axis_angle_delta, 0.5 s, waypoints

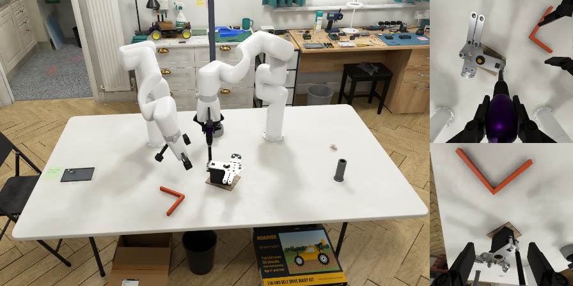R 497 -160 955, -10 27 -96, -94 -35 0, 80. L 401 -47 1057, -1 0 -100, 0 -100 0, 36. Camera 1769 -90 1938, -82 4 -58, 6 100 -2

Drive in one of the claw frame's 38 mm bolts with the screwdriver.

right position: 0.0 0.0 0.0; rotation: 0.81 0.55 -0.20 0.1
left position: -0.2 -0.2 -0.9; rotation: -0.93 -0.16 -0.32 0.6; gripper: 0.0
